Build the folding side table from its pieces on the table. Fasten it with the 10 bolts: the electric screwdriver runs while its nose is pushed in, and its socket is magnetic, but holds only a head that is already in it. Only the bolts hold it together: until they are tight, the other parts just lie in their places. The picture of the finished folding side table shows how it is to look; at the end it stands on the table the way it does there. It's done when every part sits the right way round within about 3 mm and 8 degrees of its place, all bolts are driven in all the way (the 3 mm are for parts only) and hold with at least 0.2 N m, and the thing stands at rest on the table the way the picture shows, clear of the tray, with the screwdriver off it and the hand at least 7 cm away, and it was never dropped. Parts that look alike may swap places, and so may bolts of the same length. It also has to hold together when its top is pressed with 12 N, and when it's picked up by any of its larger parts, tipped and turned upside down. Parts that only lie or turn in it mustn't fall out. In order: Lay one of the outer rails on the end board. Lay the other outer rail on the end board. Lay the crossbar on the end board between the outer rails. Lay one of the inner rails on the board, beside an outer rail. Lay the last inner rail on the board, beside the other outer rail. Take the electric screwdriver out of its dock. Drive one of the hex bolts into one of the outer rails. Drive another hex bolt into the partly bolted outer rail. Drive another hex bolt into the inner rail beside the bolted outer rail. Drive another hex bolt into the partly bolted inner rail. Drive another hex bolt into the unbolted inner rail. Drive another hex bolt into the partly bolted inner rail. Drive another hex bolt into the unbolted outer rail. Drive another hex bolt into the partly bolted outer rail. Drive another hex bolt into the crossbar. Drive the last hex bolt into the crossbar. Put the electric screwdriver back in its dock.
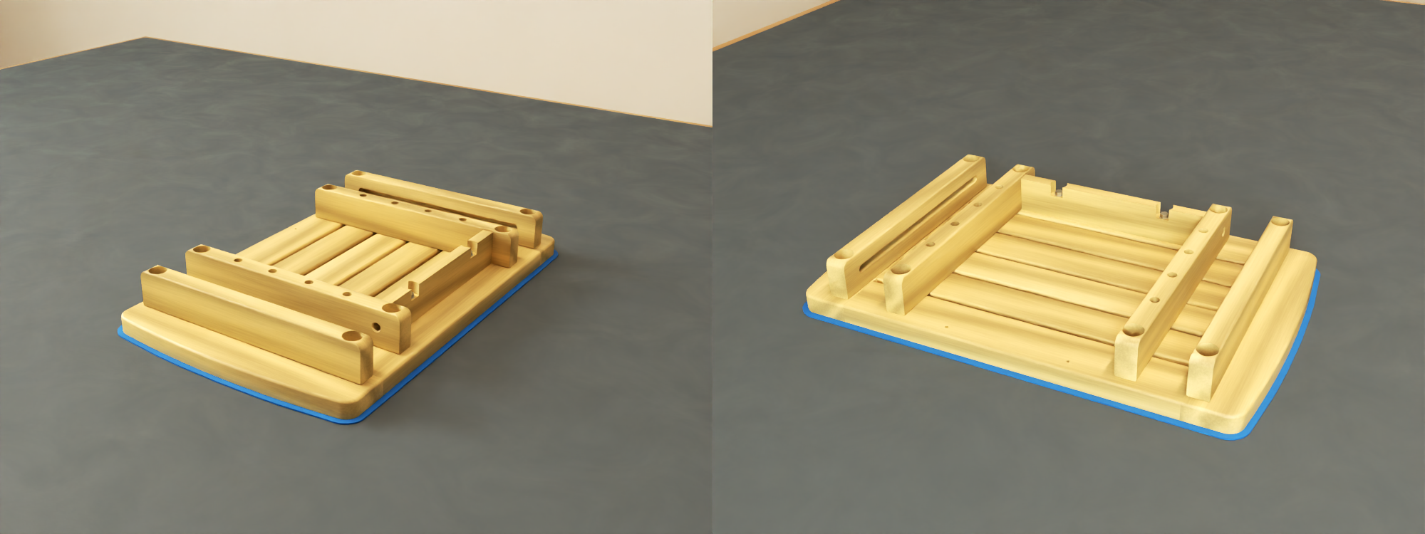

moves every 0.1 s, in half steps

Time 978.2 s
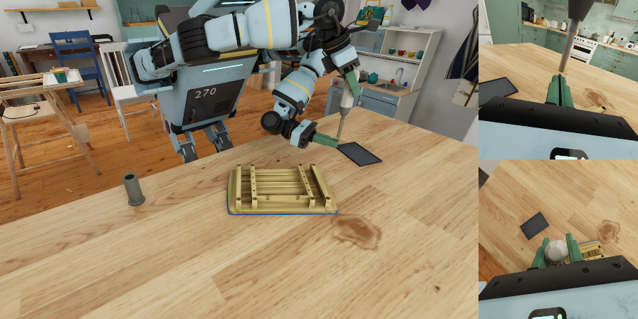C533 R578555418551586496493500400030e474523424 L574594418585507448448500414002e568535483

R500506500
R500506500
R500504500
R499502501
R499500501
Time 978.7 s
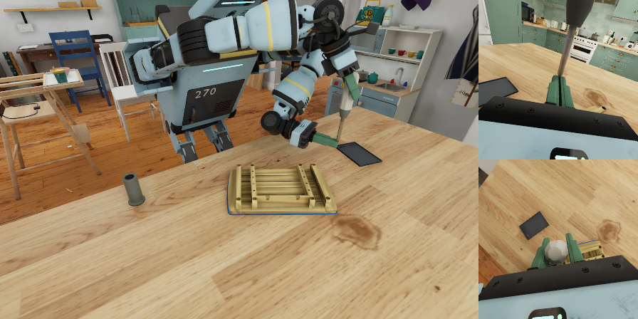C533 R578556418551586496493500400030e474523423 L574594418585507448448500414002e568535483

hold
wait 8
R500504500
R500510500
R500514500
R500516500
